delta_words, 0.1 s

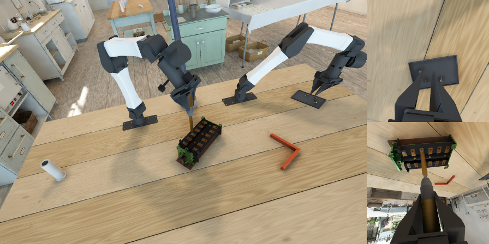R -25 445 531, 53 79 -31, 50 0 87, 30. L 621 615 758, -18 98 -12, -36 4 93, 21. Camera 682, -8 70 71, 99 11 0

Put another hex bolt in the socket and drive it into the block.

R right 0 close 5 L right 13 down 2 away 36 tipaway 3 ccw 3 tipright 2 close 1
